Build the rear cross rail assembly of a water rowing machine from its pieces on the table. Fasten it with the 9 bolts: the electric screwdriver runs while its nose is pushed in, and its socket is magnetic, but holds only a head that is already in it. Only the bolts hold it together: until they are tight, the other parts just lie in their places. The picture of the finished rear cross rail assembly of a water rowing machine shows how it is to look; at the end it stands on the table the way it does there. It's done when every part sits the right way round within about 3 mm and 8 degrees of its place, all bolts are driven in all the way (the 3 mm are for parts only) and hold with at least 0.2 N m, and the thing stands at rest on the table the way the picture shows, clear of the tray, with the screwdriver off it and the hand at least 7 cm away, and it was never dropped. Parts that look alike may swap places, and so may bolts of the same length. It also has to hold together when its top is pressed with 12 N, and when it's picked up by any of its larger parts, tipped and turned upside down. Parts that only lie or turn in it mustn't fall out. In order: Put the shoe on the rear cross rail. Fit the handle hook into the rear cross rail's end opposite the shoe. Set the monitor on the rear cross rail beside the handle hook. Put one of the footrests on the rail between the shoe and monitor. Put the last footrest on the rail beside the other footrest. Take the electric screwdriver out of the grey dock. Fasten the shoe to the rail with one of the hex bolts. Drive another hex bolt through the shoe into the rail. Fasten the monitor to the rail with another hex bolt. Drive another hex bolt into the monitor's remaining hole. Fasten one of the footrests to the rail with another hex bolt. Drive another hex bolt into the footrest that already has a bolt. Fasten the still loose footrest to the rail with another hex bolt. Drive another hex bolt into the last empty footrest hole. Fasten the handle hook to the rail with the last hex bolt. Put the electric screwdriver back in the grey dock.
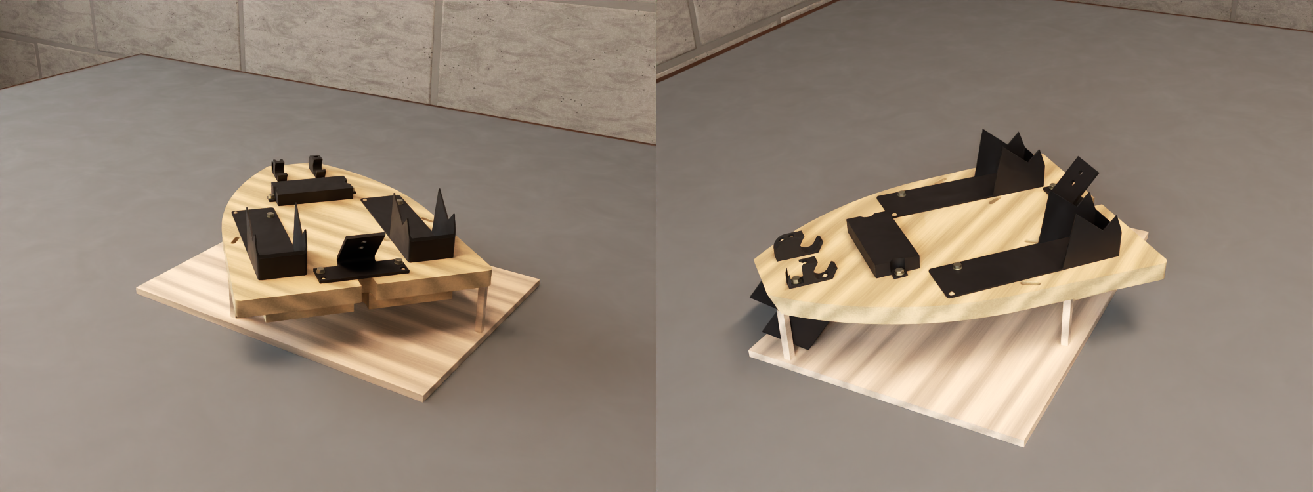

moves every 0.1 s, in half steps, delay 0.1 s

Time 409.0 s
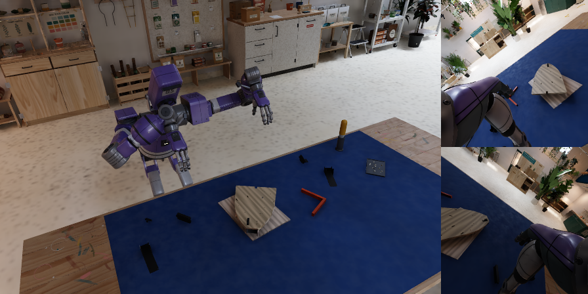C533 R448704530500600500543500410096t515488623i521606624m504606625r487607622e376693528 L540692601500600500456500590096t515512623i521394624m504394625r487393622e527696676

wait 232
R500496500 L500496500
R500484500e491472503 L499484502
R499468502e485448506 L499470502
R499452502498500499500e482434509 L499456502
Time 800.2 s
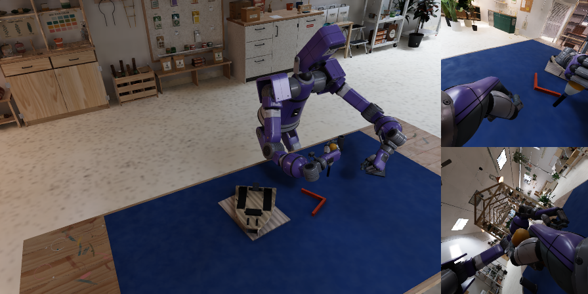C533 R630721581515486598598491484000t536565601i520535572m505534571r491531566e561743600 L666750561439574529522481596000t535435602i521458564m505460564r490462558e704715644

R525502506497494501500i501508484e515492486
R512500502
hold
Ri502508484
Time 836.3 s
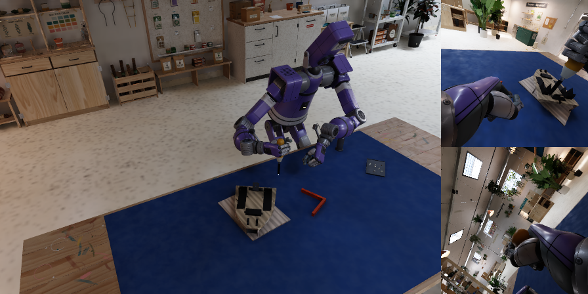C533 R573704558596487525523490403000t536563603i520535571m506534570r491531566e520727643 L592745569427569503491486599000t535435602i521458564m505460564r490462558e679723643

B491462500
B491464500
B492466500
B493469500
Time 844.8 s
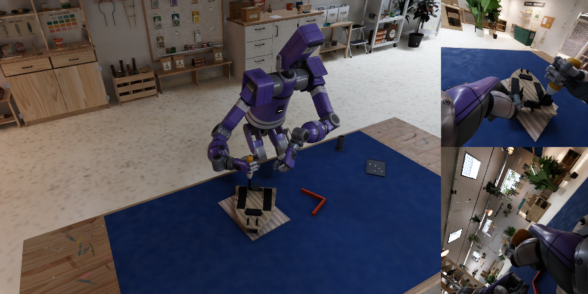C533 R538721550596489525524490404000t536563603i520535571m505534570r491531566e489733635 L555745561427569503491486599000t535435602i521458564m505460564r490462558e642723635

hold
hold
R498508499m500509488
hold
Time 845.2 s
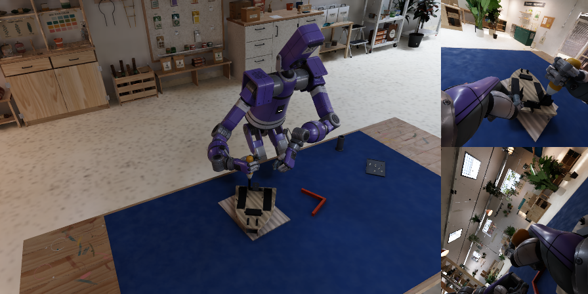C533 R538722550596489526525490404000t536563603i520535571m505534570r491531566e489733635 L555745560427569503491486599000t535435602i521458564m505460564r490462558e642723635

hold
R499508497
hold
hold
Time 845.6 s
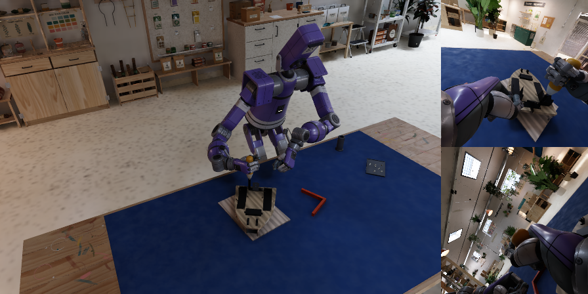C533 R538722550596489526525490404000t536563603i520535571m505534570r491531566e489733635 L555745561427569503491486599000t535435602i521458564m505460564r490462558e642723635

hold
hold
Ri502509487
Rm501509488
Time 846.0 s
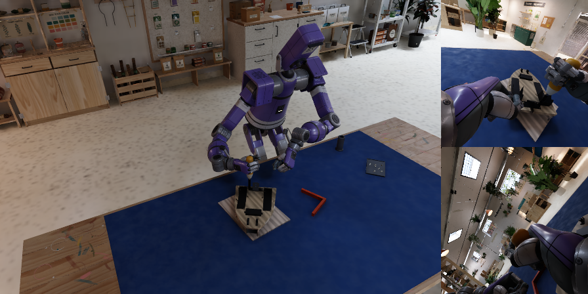C533 R538722550596488525524491404000t536563603i520535571m505534570r491531566e489733635 L555745561427569503491486599000t535435602i521458564m505460564r490462558e642723635

R498508499
hold
hold
hold
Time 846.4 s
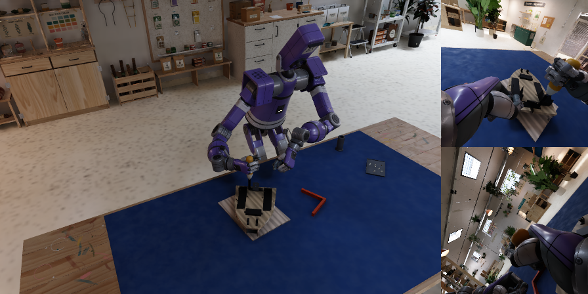C533 R538722550596489526525490404000t536563603i520535572m506534571r491531566e489734635 L555745560427569503491486599000t535435602i521458564m505460564r490462558e642723635

hold
R498508499m500509488
hold
Ri501509486
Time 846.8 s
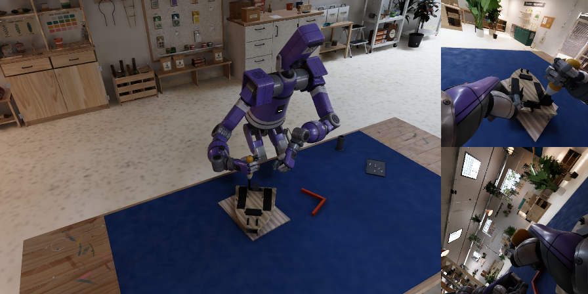C533 R538722550596489526525490404000t536563603i520535572m506534571r491531566e489734635 L555745560427569503491486599000t535435602i521458564m505460564r490462558e642723635

R499508497
Rm499509488
hold
hold
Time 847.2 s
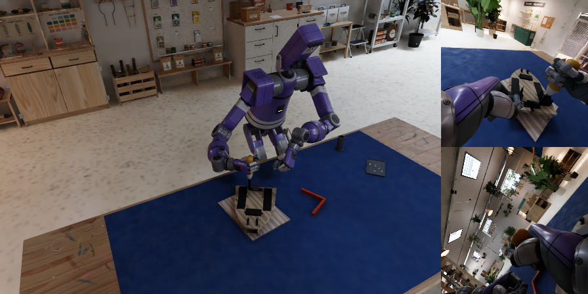C533 R538722550596488526525490404000t536563603i519535571m506534571r491531566e490734635 L555745561427569503491486599000t535435602i521458564m505460564r490462558e642723635

hold
hold
Re539532496
R498502499
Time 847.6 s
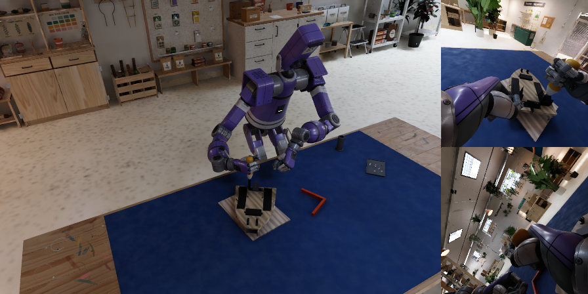C533 R538722550596488526525491404000t536563603i519535571m505534570r491531566e489734635 L555745561427569503491486599000t535435602i521458564m505460564r490462558e642723635

R500496500
R500496500
Rm500509488
R500506500
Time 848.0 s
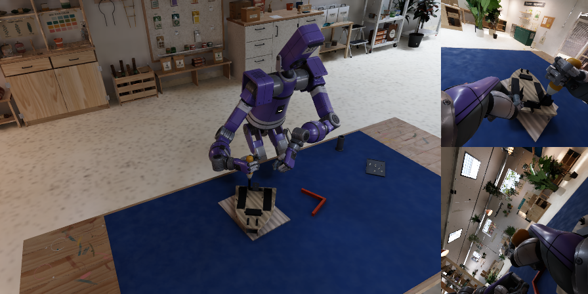C533 R538721550596488526525491404000t536563603i519535571m505534570r491531566e494737635 L555745560427569503491486599000t535435602i521458564m505460564r490462558e642723635

R501512498i502509487
R501514498
Rm501510488
hold
